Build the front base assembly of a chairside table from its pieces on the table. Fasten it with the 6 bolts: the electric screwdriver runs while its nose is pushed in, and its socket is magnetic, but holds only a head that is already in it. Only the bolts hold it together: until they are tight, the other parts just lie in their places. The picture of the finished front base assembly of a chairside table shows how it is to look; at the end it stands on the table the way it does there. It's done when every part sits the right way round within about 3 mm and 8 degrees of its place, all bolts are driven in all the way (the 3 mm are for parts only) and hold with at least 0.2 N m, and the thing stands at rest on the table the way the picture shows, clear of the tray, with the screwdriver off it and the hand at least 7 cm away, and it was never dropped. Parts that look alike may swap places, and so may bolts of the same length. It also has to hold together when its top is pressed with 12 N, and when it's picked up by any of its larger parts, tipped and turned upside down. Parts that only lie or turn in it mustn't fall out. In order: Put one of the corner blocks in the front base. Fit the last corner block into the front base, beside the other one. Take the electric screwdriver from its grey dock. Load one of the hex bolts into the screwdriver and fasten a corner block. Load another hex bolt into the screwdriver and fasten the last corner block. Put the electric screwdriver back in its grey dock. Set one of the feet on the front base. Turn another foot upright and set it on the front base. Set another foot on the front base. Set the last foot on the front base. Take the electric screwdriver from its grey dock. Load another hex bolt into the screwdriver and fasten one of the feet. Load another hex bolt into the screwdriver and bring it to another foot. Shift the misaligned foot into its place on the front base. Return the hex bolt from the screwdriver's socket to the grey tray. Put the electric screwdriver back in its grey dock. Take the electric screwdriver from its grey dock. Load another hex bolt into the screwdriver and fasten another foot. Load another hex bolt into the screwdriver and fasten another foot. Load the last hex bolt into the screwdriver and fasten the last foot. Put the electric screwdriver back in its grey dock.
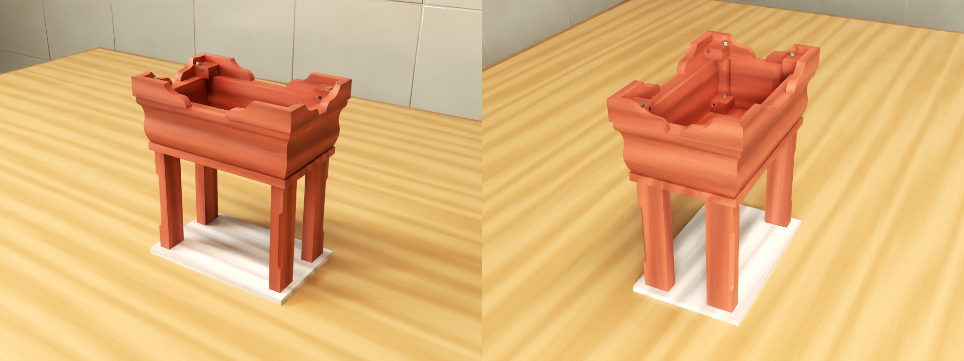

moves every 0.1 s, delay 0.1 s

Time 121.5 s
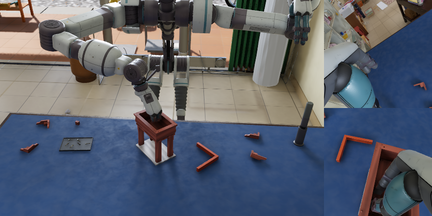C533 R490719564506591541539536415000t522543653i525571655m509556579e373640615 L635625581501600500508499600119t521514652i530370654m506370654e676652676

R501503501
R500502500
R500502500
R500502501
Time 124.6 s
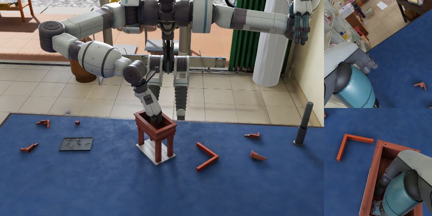C533 R490720565507591541539535415007t522537653i525575654m509556579e373641615 L635625581501600500508499600119t521514652i530370654m506370654e676652676

R500497500t500501500i499503501m500498514
R500494500t500502500i499501500
R500492500t500505499i500495499m500499508
R501492500t500508498i501491497m500500497
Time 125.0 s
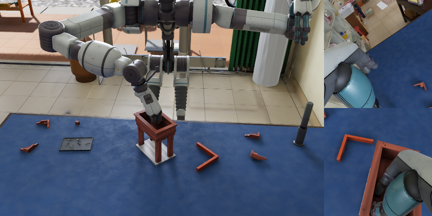C533 R490719565507591541539535415006t522539653i524577654m509554591e373641615 L635625581501600501508499600119t521514652i530370654m506370654e676652676

R501494500i501493498m500500496
R501495498t500503500i500498500m500500496
R501495496t500502500i500499500m500500496
R503496493499500499500t500502500m500500496
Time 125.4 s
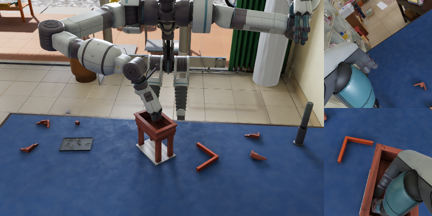C533 R490716564507591541539535415000t522545651i525570653m509554586e373640615 L635625581501600500508499600119t521514652i530370654m506370654e676652676

R505499491496500496500t500503499i500497499m500500496
R506503490494500494500m500500496
R505506492492500492500t500502500i500498500
R504509494492500492500m500501497
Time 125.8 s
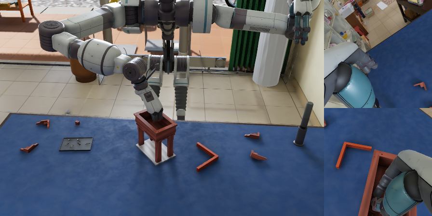C533 R492716561512593536541528413000t522548651i525567652m509554581e372642616 L635625581501600500508499600119t521514652i530370654m506370654e676652676

R501511498493500493500
R499509501495500495500t500502500i500498500m500502498e492507508
R498505503m500501499
R497501504t500503499i500497499
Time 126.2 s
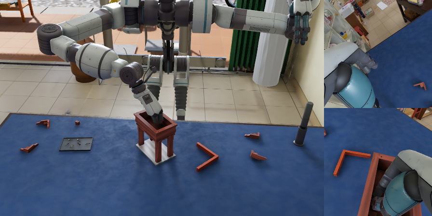C533 R493720559520594527543517411000t522548651i525567653m509556578e369646619 L635625581501600500508499600119t521514652i530370654m506370654e676652676

R497499505t500503499
R497498504
R498498504501500501500
R498499503502500501500
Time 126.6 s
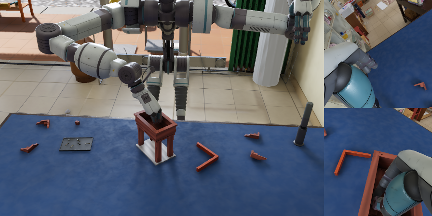C533 R492719561520594527543517411000t522549651i525566653m509556578e367645621 L635625581501600500508499600119t521514652i530370654m506370654e676652676

R498499503503500501500
R497499503503500501500
R497498504503500501500
R496499505502500501500
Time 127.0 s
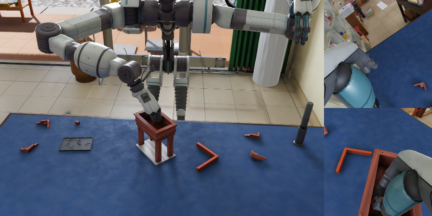C533 R491719563519593531542521412000t522549651i525566653m509556578e367645621 L635625581501600500508499600119t521514652i530370654m506370654e676652676

R496499505502500501500
R497499504502500501500
R498498502501500501500
R500498498499500500500
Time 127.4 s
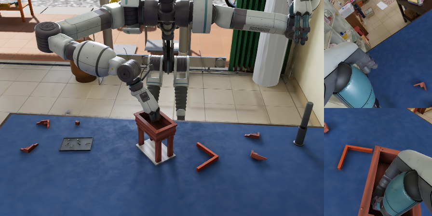C533 R489718565517593533542523412000t522549651i525566653m509556578e367644621 L635625581501600500508499600119t521514652i530370654m506370654e676652676

R502499495496500498500
R503501493494500497500
R503503493493500497500
R503504495494500497500
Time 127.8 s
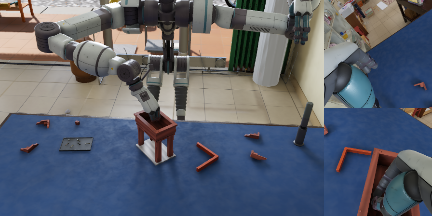C533 R490718562520594528543517411000t522549651i525566653m509556578e366646622 L635625581501600500508499600119t521514652i530370654m506370654e676652676

R502505499495500497500
R501503500496500498500
hold
R500500500
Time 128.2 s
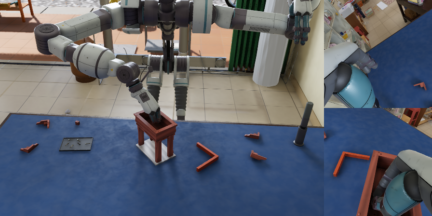C533 R491720561522595522543510410000t522549651i525566653m509556578e365648624 L635625581501600500508499600119t521514652i530370654m506370654e676652676

hold
hold
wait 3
R499501501
R498501502
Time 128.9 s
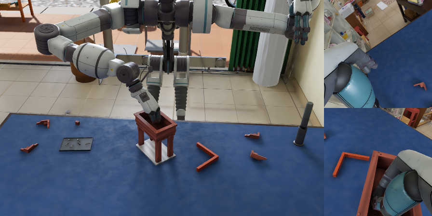C533 R491720561522595521543510410000t522549651i525566653m509556578e364648624 L635625581501600500508499600119t521514652i530370654m506370654e676652676

R498501503
R499500503
R499500503
R499500503
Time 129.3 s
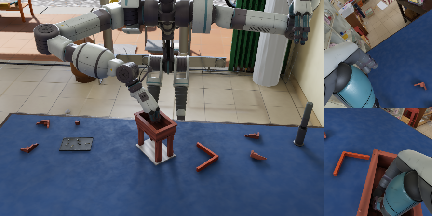C533 R490720563523595521543510410000t522549651i525566653m509556578e364648625 L635625581501600500508499600119t521514652i530370654m506370654e676652676

R499500502
R499500502e499496501
R499500502
hold
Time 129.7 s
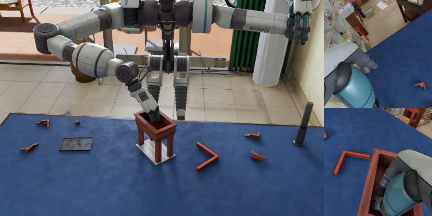C533 R490720563523595521543510410000t522549651i525566653m509556578e363647625 L635625581501600500508500600119t521514652i530370654m506370654e676652676

R500500502
R500500502
R499500502
R499500502
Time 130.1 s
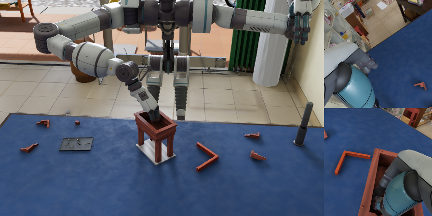C533 R490720564523595521543510410000t522550651i525566653m509556578e363647625 L635625581501600501508499600119t521514652i530370654m506370654e676652676

R500500500
hold
hold
hold
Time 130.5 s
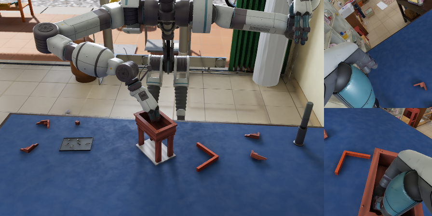C533 R490720564522595521543510410000t522550651i525567653m509556578e363647625 L635625581501600500508499600119t521514652i530370654m506370654e676652676

hold
hold
hold
hold
